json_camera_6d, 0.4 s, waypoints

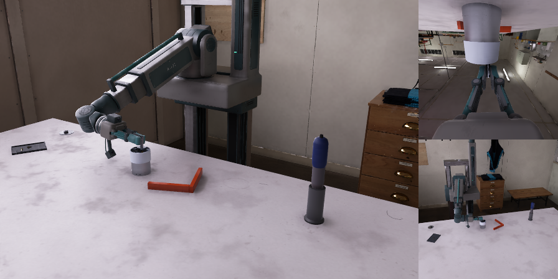R -217 0 1230, 82 30 -49, 55 -21 81, 8. Base. Camera 515, 0 -94 -34
{"arm": {"position": [-0.217, 0.000, 1.230], "rotation": [-0.141, 0.931, 0.337, 0.553, -0.208, 0.807], "gripper": 0.008}, "base": [0.000, 0.000, 0.000]}

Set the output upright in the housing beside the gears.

{"arm": {"position": [-0.217, 0.001, 1.231], "rotation": [-0.140, 0.931, 0.337, 0.553, -0.208, 0.807], "gripper": 0.000}, "base": [0.000, 0.000, 0.000]}
